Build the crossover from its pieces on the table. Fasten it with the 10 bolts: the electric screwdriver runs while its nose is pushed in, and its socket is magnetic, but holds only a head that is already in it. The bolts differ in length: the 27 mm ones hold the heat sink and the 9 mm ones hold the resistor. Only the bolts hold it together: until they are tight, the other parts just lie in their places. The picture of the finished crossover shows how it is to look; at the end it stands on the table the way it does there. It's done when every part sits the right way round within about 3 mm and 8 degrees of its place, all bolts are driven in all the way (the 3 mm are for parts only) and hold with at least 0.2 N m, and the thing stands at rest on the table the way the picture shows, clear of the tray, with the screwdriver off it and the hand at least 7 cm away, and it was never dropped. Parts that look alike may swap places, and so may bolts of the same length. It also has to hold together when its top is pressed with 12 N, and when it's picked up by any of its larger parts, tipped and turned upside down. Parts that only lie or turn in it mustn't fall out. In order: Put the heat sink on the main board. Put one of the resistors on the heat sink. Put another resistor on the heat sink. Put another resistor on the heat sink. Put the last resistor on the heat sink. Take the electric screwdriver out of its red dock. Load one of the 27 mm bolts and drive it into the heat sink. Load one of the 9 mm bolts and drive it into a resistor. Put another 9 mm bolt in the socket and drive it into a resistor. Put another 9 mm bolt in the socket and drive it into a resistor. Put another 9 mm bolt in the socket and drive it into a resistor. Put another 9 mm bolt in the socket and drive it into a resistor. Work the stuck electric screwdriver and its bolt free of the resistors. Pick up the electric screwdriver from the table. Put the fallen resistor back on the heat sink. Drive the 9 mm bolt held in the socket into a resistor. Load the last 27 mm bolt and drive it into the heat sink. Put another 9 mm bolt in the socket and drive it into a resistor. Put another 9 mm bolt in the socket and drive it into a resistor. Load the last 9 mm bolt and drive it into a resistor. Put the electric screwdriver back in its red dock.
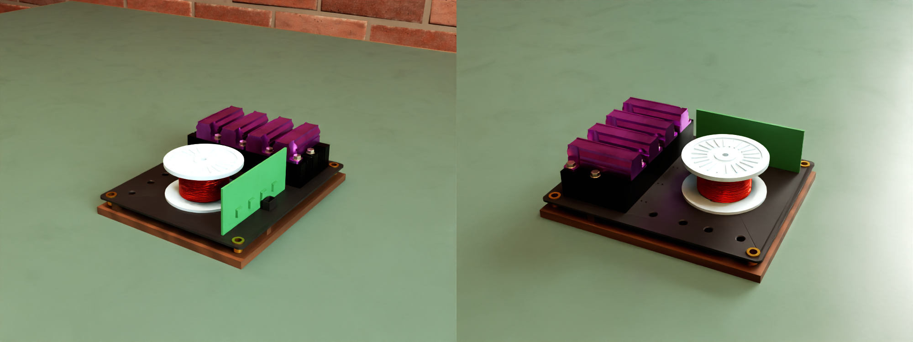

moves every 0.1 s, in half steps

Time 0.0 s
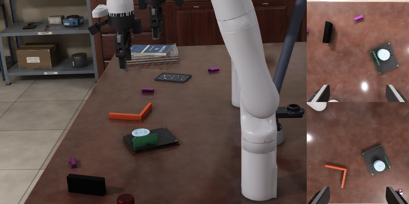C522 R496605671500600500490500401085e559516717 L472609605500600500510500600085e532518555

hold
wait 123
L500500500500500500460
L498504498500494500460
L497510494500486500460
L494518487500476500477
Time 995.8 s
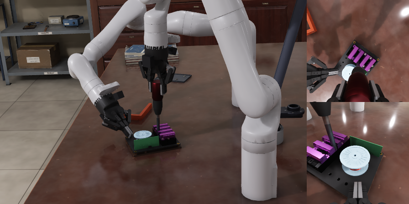C522 R467684647555562444429499430000e475600739 L493642640497600506579506439037e526522575

hold
hold
hold
hold
hold
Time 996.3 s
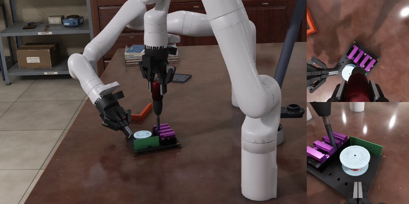C522 R467684647555562444429499430000e475600739 L493642640497600506579506439037e526522575

hold
hold
hold
hold
hold
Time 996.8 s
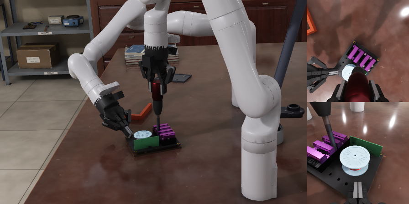C522 R467684647555562444429499430000e475600739 L493642640497600506579506439037e526522575

hold
hold
hold
hold
hold
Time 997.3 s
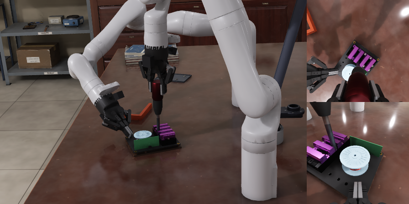C522 R467684647555562444429499430000e475600739 L493642640497600506579506439037e526522575

hold
hold
hold
hold
hold
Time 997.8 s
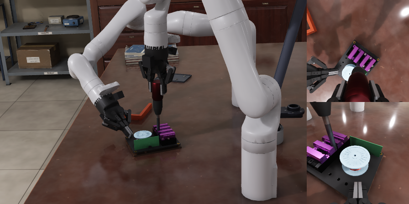C522 R467684647555562444429499430000e475600739 L493642640497600506579506439037e526522575

hold
hold
hold
hold
hold
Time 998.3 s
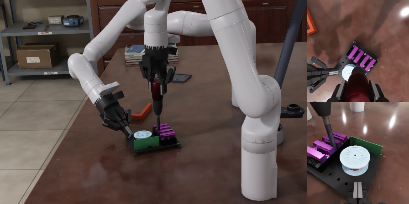C522 R467684647555562444429499430000e475600739 L494642640497600506579506439037e526522575

hold
hold
hold
hold
hold
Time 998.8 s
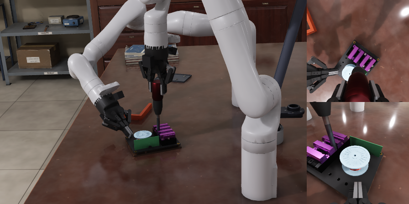C522 R467684647555562444429499429000e475600739 L494642640497600506579506439037e526522575

hold
hold
hold
hold
hold
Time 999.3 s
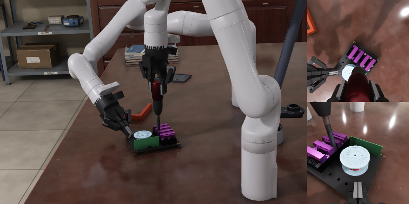C522 R467684647555562444429499429000e475600739 L494642640497600506579506439037e526522575

hold
hold
hold
hold
hold
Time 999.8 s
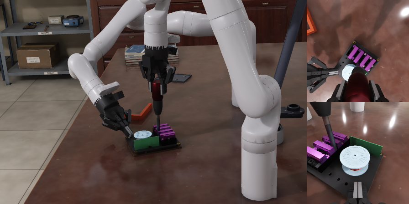C522 R467684647555562444429499429000e475600739 L494642640497600506579506439037e526522575

hold
hold
hold
hold
hold
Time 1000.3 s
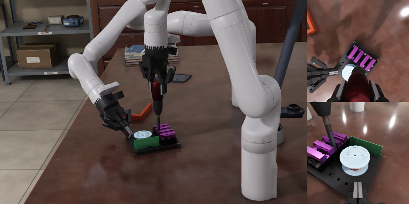C522 R467684647555562444429499429000e475600739 L494642640497600506579506439037e526522575

hold
hold
hold
hold
hold
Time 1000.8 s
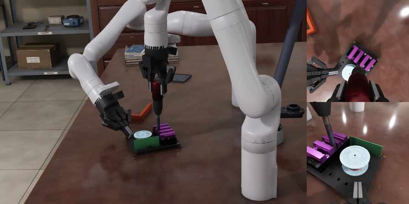C522 R467684647555562444429499429000e475600739 L494642640497600506579506439037e526522575

hold
hold
hold
hold
hold
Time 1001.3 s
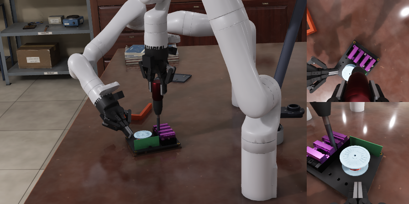C522 R467684647555562444429499429000e475600739 L494642640497600506579506439037e526522575

hold
hold
hold
hold
L526496500
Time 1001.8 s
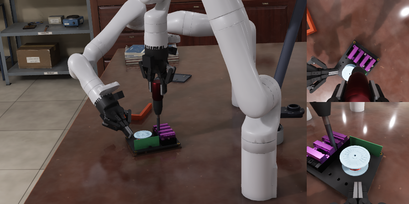C522 R467684647555562444429499429000e475600739 L494642640497600506579506439037e526522575

L524496500499502496500
L520496501499502494500
L516496502
L514496502499502492500
L512496502499502492500
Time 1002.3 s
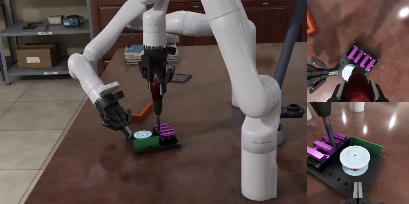C522 R467684647555562444429499429000e475600739 L493642640498600506579505438037e525522575

hold
L514496500
hold
hold
hold
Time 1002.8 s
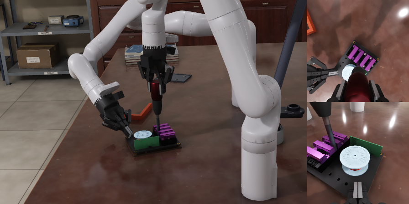C522 R467684647555562444429499429000e475600739 L493642640499600506579504438037e525523575

hold
hold
hold
hold
hold
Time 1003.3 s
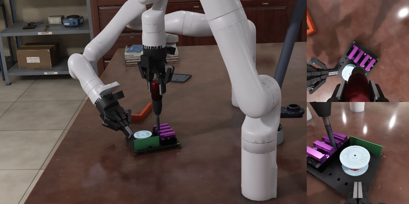C522 R467684647555562444429499429000e475600739 L493642640499600505579504438037e525523575

hold
hold
hold
hold
hold
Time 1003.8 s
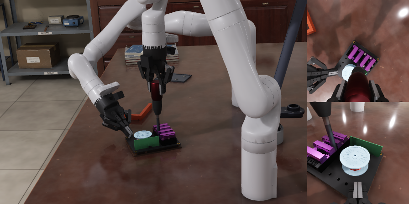C522 R467684647555562444429499429000e475600739 L493642640499600505579504438037e525523575

hold
hold
hold
hold
hold
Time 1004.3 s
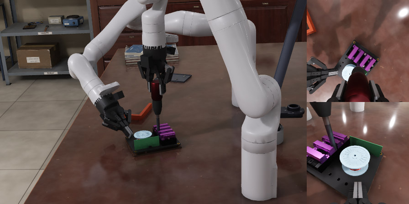C522 R467684647555562444429499429000e475600739 L493642640499600505579504438037e525523575

hold
hold
L514496500499502494500
hold
L512496502
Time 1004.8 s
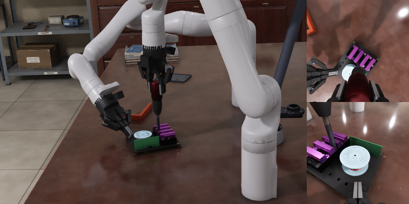C522 R467684647555562444429499429000e475600739 L493642640499600505578504438037e525523575

L510496502499500492500
L506496501
L504496501
L500496502499502492500
L500496502499502492500
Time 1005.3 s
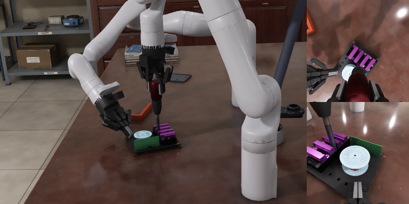C522 R467684647555562444429499429000e475600739 L492642640500600505578503438037e523523576

L498494502501500492500
hold
L498494502
L500496500501500494500
hold
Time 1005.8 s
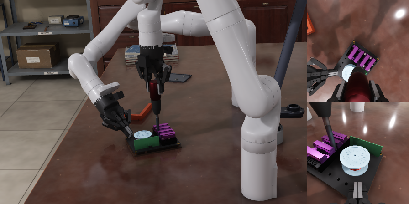C522 R467684647555562444429499429000e475600739 L491642641502600504578501438037e522524577

L502496500
hold
hold
hold
hold
